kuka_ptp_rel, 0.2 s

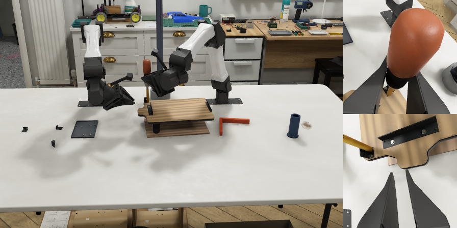R joints 7 14 104 78 49 90, 322 -125 130, -29 62 -73, 95 10 -29, 17. L joints 39 21 91 66 26 95, 243 -68 206, -55 -71 -44, -80 60 3, 29. Camera 1876 -40 835, -90 5 -44, 5 100 0

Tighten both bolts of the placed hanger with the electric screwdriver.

R: GRIP(17.0)
L: PTP_REL {A1 0.02, A2 0.07, A3 0.00, A4 -0.02, A5 0.09, A6 0.06}
L: GRIP(19.4)
